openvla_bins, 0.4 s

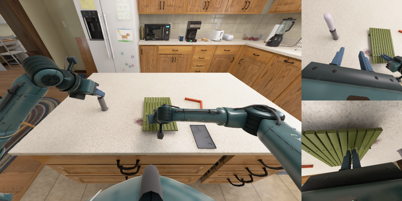R 24 112 597, -16 27 95, -97 16 -20, 6. L -246 -32 458, 11 20 97, 98 11 -13, 45. Base. Head 0 39. Camera 524, 0 -78 -63

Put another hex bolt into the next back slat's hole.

128 129 129 128 128 128 8 128 128 128 128 128 128 104 128 128 128 128 128
